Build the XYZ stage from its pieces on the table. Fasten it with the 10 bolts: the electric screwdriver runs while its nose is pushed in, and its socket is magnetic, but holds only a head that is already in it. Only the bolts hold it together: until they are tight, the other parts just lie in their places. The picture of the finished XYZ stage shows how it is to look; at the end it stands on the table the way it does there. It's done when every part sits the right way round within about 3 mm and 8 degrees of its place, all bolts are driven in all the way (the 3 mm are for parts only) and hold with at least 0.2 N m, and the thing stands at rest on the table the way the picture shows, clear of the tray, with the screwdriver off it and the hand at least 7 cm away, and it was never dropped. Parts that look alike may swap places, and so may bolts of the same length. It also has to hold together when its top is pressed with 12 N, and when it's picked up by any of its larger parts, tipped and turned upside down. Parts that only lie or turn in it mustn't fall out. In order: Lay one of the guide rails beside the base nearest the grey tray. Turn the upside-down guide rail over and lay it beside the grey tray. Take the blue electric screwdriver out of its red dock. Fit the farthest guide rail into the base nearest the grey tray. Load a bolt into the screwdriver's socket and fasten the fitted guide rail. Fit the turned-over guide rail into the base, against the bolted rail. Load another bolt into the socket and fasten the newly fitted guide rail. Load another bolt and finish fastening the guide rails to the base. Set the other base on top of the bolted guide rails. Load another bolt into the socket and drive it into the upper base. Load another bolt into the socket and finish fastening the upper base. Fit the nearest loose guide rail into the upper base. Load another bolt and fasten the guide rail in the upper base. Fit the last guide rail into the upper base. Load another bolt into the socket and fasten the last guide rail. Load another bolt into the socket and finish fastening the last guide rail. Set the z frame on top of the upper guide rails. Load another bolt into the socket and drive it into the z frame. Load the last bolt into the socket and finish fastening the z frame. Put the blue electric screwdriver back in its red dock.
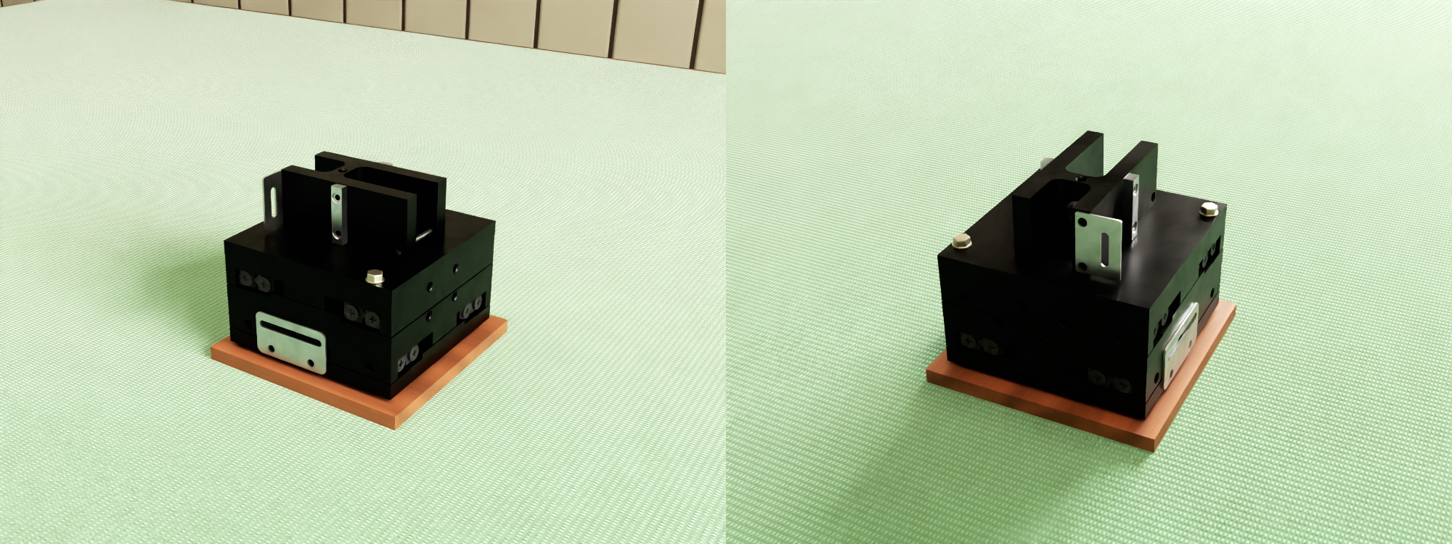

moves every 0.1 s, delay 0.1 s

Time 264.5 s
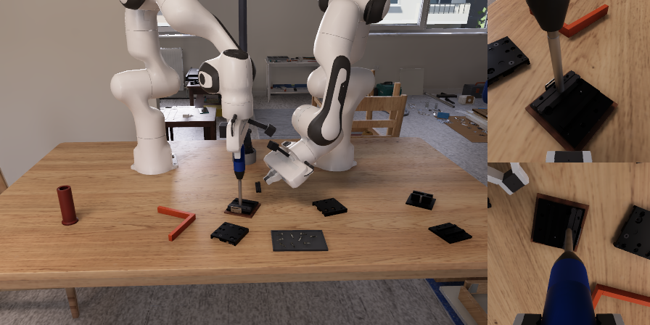C523 R497610527502600504487504401035e426498600 L517638540419549467463500593000e585505585

hold
hold
hold
hold
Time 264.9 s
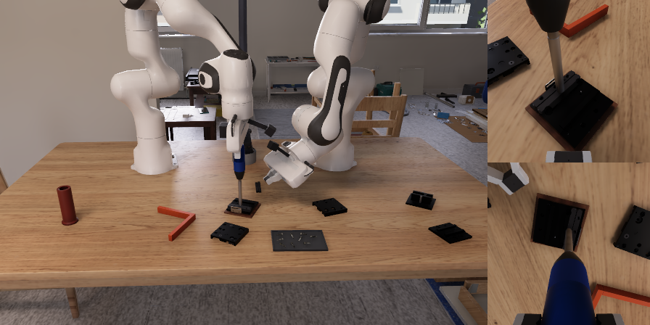C523 R497610527502600504487504401035e426498600 L517638540419549467463500593000e585505585

R499506501
hold
hold
L499501499
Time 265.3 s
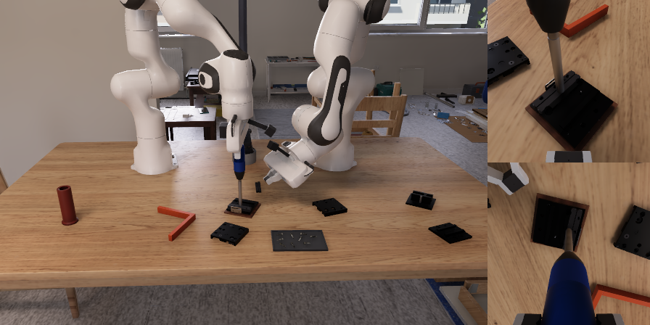C523 R497610527502600504487504401035e426498600 L517638540419549467463500593000e585505585

L496504498
L491507496
R499506500 L485511494
L481514493
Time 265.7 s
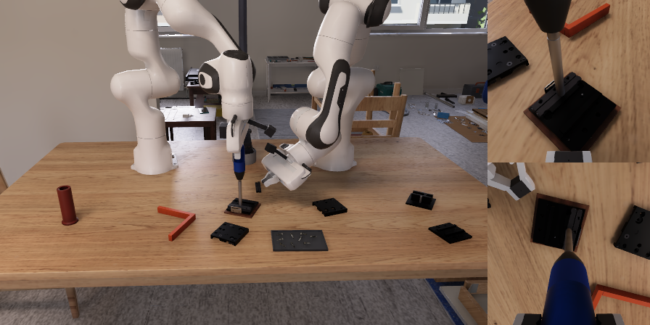C523 R497610527502600504487504401035e426498600 L515640539419549467463500593000e585507582

L480515493
R499506501 L481515493
L484514494
L488512495
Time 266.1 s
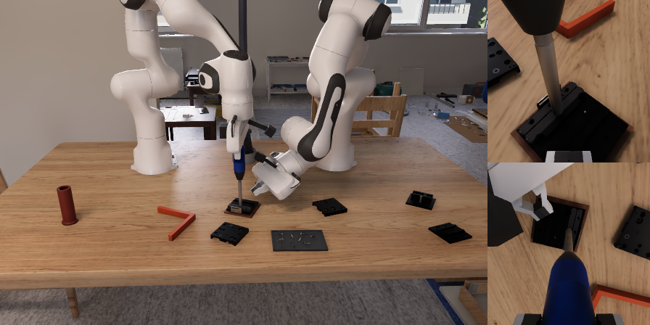C523 R497610527502600504487504401035e427498600 L506647536419549468463500593000e583514572

L493508496
L497505498
L499503500
L500502501
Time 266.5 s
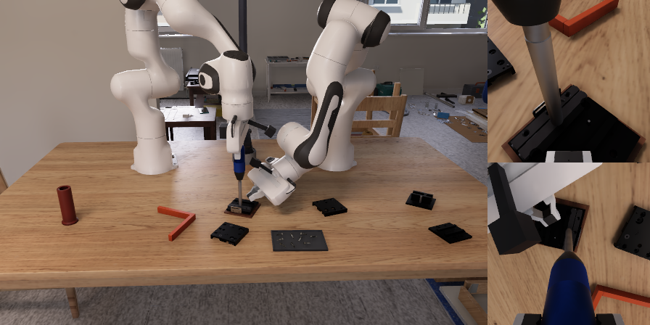C523 R497610527502600504487504401035e427498600 L504650534419549467463500593000e582519568

L500502500
R499506501
L500501499
L500501499
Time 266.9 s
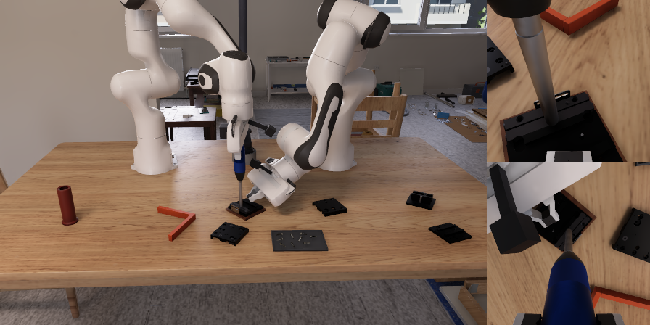C523 R497611527503600503488503401035e427498600 L504651534419549467463500593000e582519567

L500502500
hold
L500501500
L500501500
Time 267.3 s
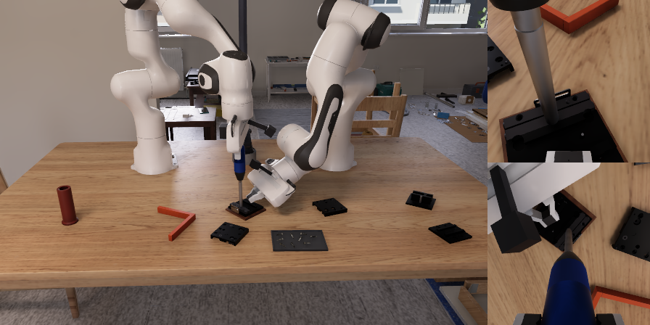C523 R497611527503600503487503401035e426498600 L504652534419549467463500593000e582520567

hold
L500501500
hold
L500502500
hold
L500503501
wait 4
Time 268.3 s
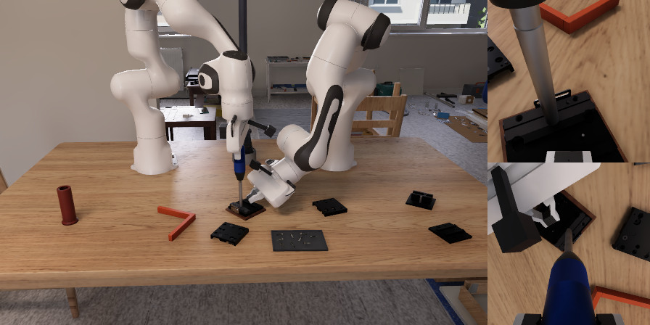C523 R497611527503600503487503401035e426498600 L503652534419548467463500593000e582520566

hold
hold
hold
hold
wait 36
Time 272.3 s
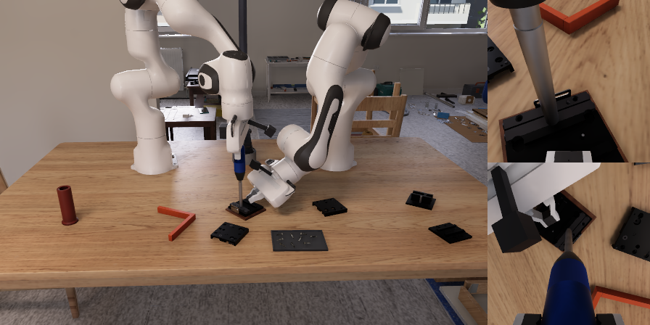C523 R497611527503600503487503401035e426498600 L503652534419548467463500593000e582520566

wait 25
R499507501
hold
hold
hold
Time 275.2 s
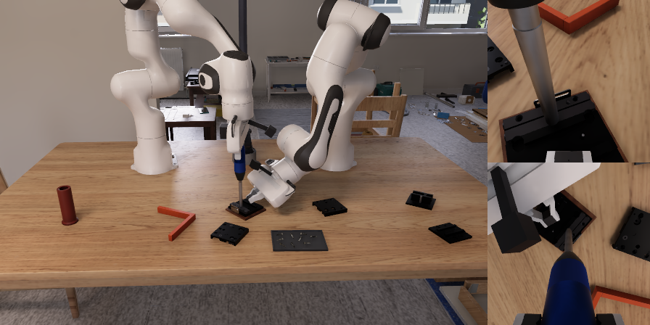C523 R497611527503600503487503401035e427498600 L503652534419548467463500593000e582520566

R498507502
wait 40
R499506502
R499505502
R499504502
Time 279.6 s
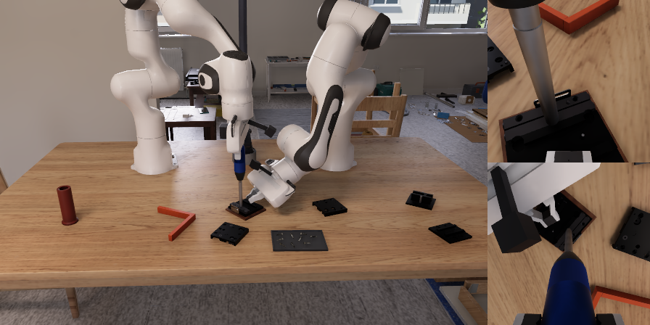C523 R497611527503600503487503401035e427498600 L503652534419548467463500593000e582520566

R498503502
R498503501
hold
hold
